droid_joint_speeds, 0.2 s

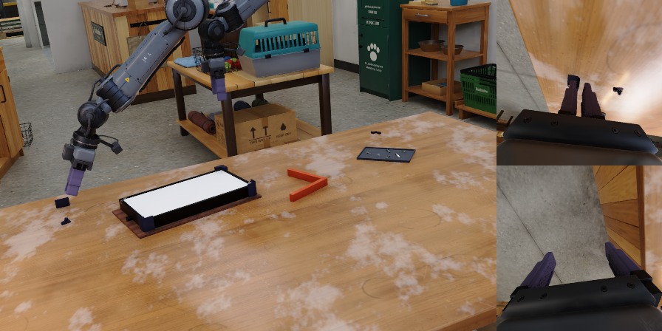R joints -32 25 -27 107 -11 -67 21, 157 -185 151, 0 0 -100, -42 91 0, 94. L joints 2 2 9 52 10 -30 20, 424 373 46, 37 23 -90, -57 82 -2, 14. Torso joints 725. Base. Camera -373 1629 583, 23 -91 -35, -97 -21 -10

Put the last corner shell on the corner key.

[0.00, 0.00, 0.00, 0.00, 0.00, 0.00, 0.00, 0.00, 0.23, 0.04, 0.01, -0.52, -0.03, 0.28, 0.04, 0.85, 0.000, 0.000, 0.000, 0.00]
